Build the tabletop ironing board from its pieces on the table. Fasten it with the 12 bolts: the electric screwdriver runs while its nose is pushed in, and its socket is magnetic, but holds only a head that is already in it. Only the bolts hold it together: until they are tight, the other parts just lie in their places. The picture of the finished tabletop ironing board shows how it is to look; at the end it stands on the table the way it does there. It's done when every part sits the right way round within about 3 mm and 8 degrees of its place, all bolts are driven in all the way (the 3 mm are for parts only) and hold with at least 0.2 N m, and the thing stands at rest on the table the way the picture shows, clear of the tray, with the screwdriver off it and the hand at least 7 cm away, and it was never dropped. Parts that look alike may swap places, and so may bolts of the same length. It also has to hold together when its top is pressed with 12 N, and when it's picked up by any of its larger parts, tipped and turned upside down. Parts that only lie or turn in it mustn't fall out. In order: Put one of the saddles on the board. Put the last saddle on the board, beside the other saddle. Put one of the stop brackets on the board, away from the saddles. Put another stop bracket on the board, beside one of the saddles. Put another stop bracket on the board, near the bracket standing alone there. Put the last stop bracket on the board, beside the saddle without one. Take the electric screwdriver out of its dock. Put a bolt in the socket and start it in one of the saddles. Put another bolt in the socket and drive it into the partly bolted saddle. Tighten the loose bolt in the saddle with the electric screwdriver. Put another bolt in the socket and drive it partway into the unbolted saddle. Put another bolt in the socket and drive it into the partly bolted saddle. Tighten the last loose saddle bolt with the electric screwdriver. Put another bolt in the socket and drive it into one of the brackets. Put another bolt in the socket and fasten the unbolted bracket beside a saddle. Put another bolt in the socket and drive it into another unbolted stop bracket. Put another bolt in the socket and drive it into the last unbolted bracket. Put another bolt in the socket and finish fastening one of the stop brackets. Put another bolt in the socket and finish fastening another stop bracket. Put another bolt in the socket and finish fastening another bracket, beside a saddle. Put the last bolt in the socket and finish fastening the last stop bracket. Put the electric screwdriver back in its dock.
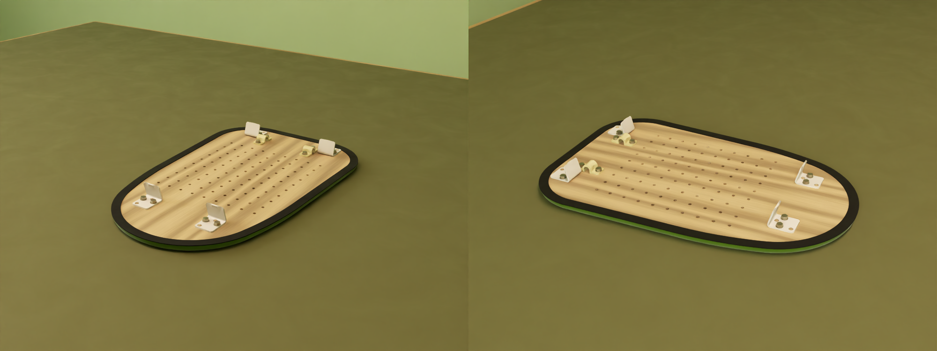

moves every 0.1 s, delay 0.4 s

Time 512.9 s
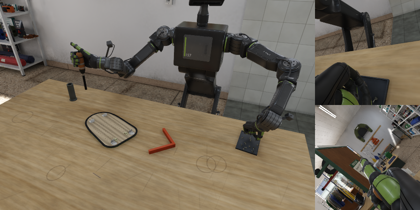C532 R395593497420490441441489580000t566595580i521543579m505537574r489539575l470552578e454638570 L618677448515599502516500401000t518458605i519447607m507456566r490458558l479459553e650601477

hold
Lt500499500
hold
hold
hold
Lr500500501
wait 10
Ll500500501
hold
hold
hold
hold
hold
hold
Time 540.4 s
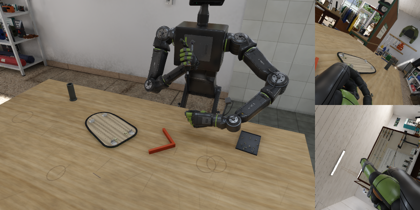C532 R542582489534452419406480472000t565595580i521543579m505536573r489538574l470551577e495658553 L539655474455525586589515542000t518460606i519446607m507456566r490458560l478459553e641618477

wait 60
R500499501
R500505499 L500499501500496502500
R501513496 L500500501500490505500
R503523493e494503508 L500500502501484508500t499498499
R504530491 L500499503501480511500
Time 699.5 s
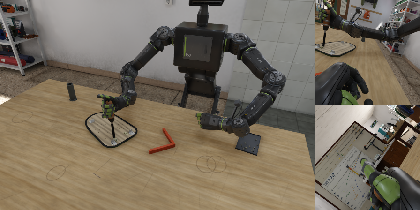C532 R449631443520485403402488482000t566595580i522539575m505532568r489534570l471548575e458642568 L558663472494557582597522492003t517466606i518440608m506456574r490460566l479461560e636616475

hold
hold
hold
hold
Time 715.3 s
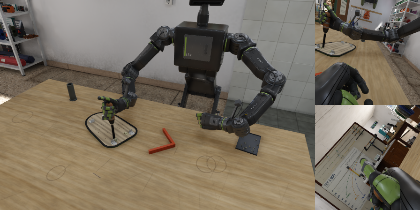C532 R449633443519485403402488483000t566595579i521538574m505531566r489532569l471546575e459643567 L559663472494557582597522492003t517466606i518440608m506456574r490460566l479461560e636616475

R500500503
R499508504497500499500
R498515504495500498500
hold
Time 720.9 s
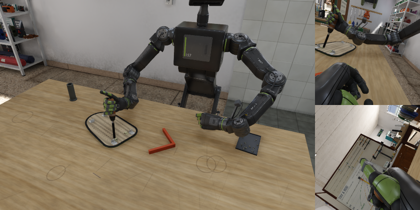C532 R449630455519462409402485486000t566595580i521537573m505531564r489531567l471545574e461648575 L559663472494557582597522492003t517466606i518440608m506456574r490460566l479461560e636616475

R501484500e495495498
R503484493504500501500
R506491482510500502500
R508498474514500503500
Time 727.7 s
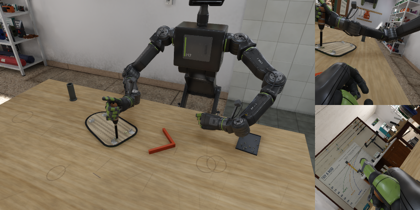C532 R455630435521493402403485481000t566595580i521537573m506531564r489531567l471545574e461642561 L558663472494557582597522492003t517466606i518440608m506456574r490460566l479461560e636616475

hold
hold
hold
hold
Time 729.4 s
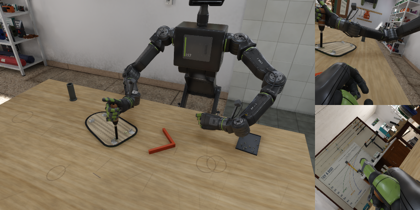C532 R455632436521493402403485481000t566595580i521537573m506531564r489531567l471545574e462643562 L559663472494557582597522492003t517466606i518440608m506456574r490460566l479461560e636616475

hold
R499500500
R500500500
hold
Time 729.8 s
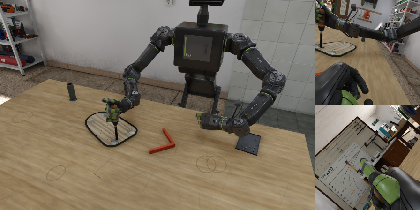C532 R455633436521494402403485480000t566595580i521537573m506531564r489531567l471545574e462643561 L559663472494557582597522492003t517466606i518440608m506456574r490460566l479461560e636616475

hold
hold
hold
hold
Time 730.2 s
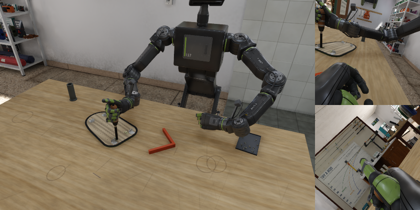C532 R455633435520494402403485481000t566595580i521537573m506531564r489531567l471545574e462643561 L559663472494557582597522492003t517466606i518440608m506456574r490460566l479461560e636616475

hold
hold
hold
hold
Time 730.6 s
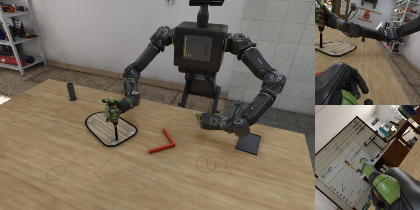C532 R455633435520494402403485481000t566595580i521537573m506531564r489531567l471545574e462643561 L559663472494557582597522492003t517466606i518440608m506456574r490460566l479461560e636616475

hold
hold
hold
hold
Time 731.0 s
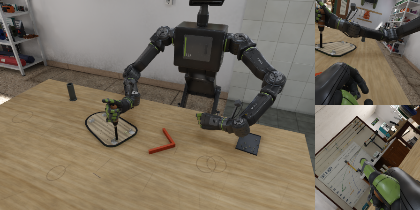C532 R455633435520494402403485481000t566595580i521537573m506531564r489531567l471545574e462643561 L559663472494557582597522492003t517466606i518440608m506456574r490460566l479461560e636616475

hold
hold
hold
hold
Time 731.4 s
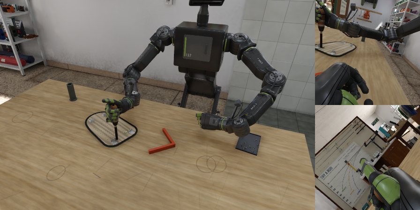C532 R455633435520494402403485481000t566595580i521537573m506531564r489531567l471545574e462643561 L559663472494557582597522492003t517466606i518440608m506456574r490460566l479461560e636616475

hold
hold
hold
hold
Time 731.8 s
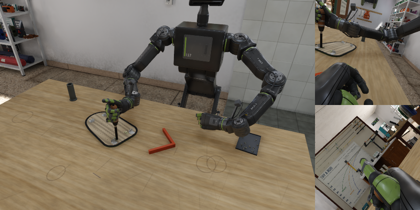C532 R455633435520494402403485481000t566595580i521537573m506531564r489531567l471545574e462643561 L559663472494557582597522492003t517466606i518440608m506456574r490460566l479461560e636616475

hold
hold
hold
hold
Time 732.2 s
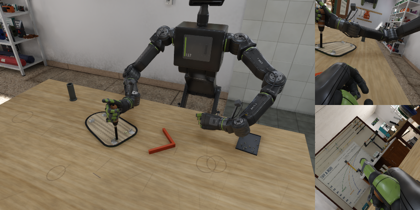C532 R455633435520494402403485481000t566595580i521537573m506531564r489531567l471545574e462643561 L559663472494557582597522492003t517466606i518440608m506456574r490460566l479461560e636616475

hold
hold
hold
hold
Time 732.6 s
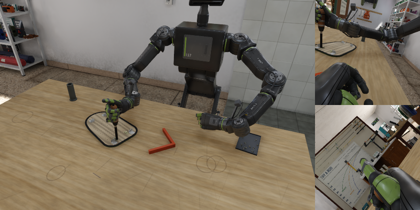C532 R455633435520494402403485481000t566595580i521537573m506531564r489531567l471545574e462643561 L559663472494557582597522492003t517466606i518440608m506456574r490460566l479461560e636616475

hold
hold
hold
hold
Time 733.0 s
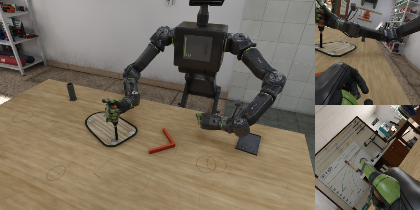C532 R455633435520494402403485481000t566595580i521537573m506531564r489531567l471545574e462643561 L559663472494557582597522492003t517466606i518440608m506456574r490460566l479461560e636616475

hold
hold
hold
hold
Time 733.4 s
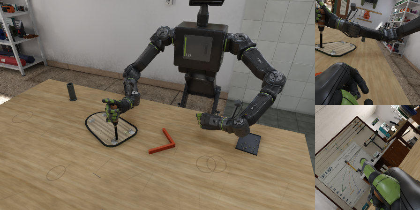C532 R455633435520494402403485481000t566595580i521537573m506531564r489531567l471545574e462643561 L559663472494557582597522492003t517466606i518440608m506456574r490460566l479461560e636616475

hold
hold
hold
hold
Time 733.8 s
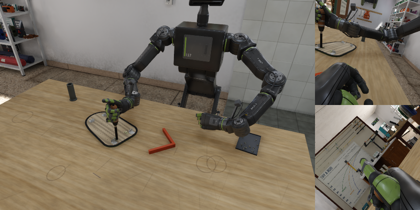C532 R455633435520494402403485481000t566595580i521537573m506531564r489531567l471545574e462643561 L559663472494557582597522492003t517466606i518440608m506456574r490460566l479461560e636616475

hold
hold
hold
hold
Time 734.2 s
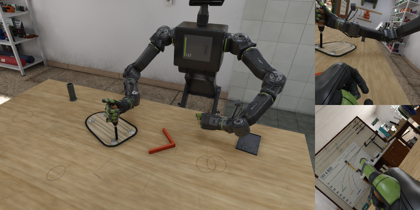C532 R455633435520494402403485481000t566595580i521537573m506531564r489531567l471545574e462643561 L559663472494557582597522492003t517466606i518440608m506456574r490460566l479461560e636616475

hold
hold
hold
hold
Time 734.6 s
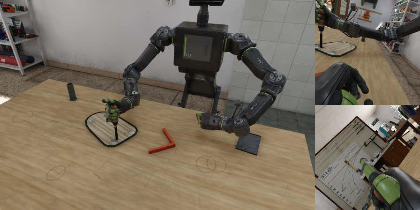C532 R455633435520494402403485481000t566595580i521537573m506531564r489531567l471545574e462643561 L559663472494557582597522492003t517466606i518440608m506456574r490460566l479461560e636616475

hold
hold
hold
hold
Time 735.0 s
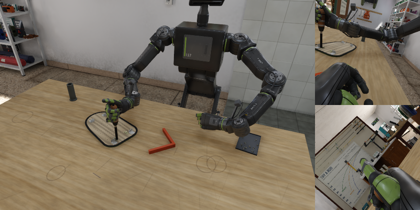C532 R455633435520494402403485481000t566595580i521537573m506531564r489531567l471545574e462643561 L559663472494557582597522492003t517466606i518440608m506456574r490460566l479461560e636616475

hold
hold
hold
hold
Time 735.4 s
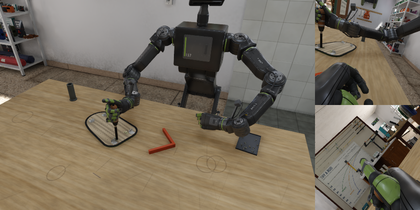C532 R455633435520494402403485481000t566595580i521537573m506531564r489531567l471545574e462643561 L559663472494557582597522492003t517466606i518440608m506456574r490460566l479461560e636616475

hold
hold
hold
hold
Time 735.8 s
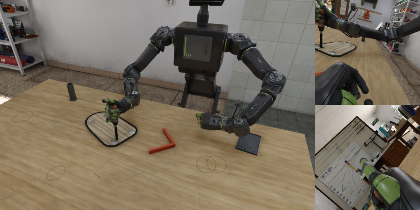C532 R455633435520494402403485481000t566595580i521537573m506531564r489531567l471545574e462643561 L559663472494557582597522492003t517466606i518440608m506456574r490460566l479461560e636616475

hold
hold
hold
hold
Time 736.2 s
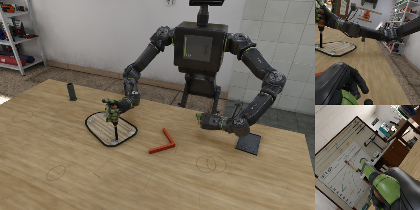C532 R455633435520494402403485481000t566595580i521537573m506531564r489531567l471545574e462643561 L559663472494557582597522492003t517466606i518440608m506456574r490460566l479461560e636616475

hold
hold
hold
hold
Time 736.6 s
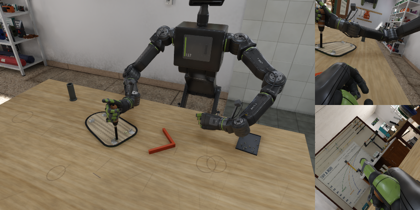C532 R455633435520494402403485481000t566595580i521537573m506531564r489531567l471545574e462643561 L559663472494557582597522492003t517466606i518440608m506456574r490460566l479461560e636616475

hold
hold
hold
hold
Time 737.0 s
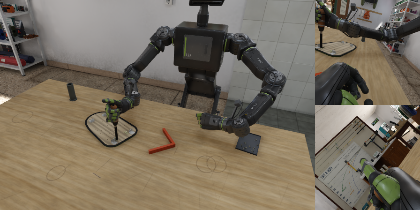C532 R455633435520494402403485481000t566595580i521537573m506531564r489531567l471545574e462643561 L559663472494557582597522492003t517466606i518440608m506456574r490460566l479461560e636616475

hold
hold
hold
hold
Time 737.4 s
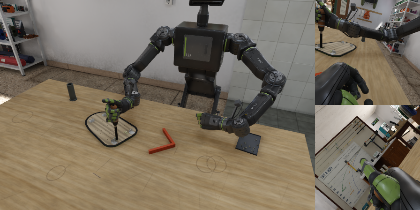C532 R455633435520494402403485481000t566595580i521537573m506531564r489531567l471545574e462643561 L559663472494557582597522492003t517466606i518440608m506456574r490460566l479461560e636616475

hold
hold
hold
hold
